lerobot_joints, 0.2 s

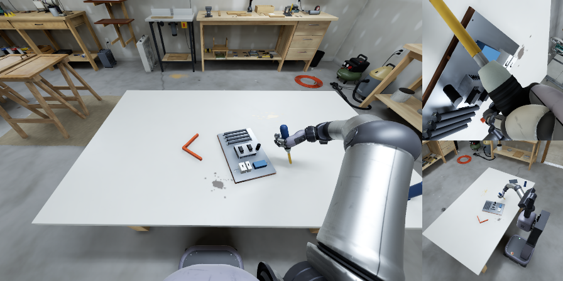R joints 119 30 -17 64 -125 76 -40, 574 -316 904, 79 37 -48, -57 73 -37, 0, tips 14 55 99, 18 60 105, 4 32 102, -10 44 101. Torso joints 737. Base. Head 0 50. Camera 129 -3 1406, 65 0 -76, 0 -100 0
{"j1.pos": 118.6, "j2.pos": 29.6, "j3.pos": -17.0, "j4.pos": 64.1, "j5.pos": -124.7, "j6.pos": 76.1, "j7.pos": -40.0, "grip.pos": 0, "thumb_x.pos": 14.1, "thumb_y.pos": 55.0, "thumb_z.pos": 98.5, "index_x.pos": 18.0, "index_y.pos": 60.0, "index_z.pos": 104.6, "middle_x.pos": 4.2, "middle_y.pos": 31.7, "middle_z.pos": 101.5, "ring_x.pos": -10.4, "ring_y.pos": 44.4, "ring_z.pos": 100.8, "t1.pos": 737.2, "forward.pos": 0.0, "left.pos": 0.0, "turn_left.pos": 0.0, "pan.pos": -0.1, "tilt.pos": 49.6}

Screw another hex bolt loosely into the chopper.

{"j1.pos": 119.7, "j2.pos": 29.2, "j3.pos": -17.3, "j4.pos": 65.8, "j5.pos": -124.5, "j6.pos": 75.4, "j7.pos": -40.2, "grip.pos": 0, "thumb_x.pos": 15.0, "thumb_y.pos": 64.5, "thumb_z.pos": 93.1, "index_x.pos": 17.1, "index_y.pos": 52.3, "index_z.pos": 102.9, "middle_x.pos": 4.2, "middle_y.pos": 29.5, "middle_z.pos": 100.4, "ring_x.pos": -10.4, "ring_y.pos": 43.5, "ring_z.pos": 100.7, "t1.pos": 737.3, "forward.pos": 0.0, "left.pos": 0.1, "turn_left.pos": 0.0, "pan.pos": 0.0, "tilt.pos": 49.6}
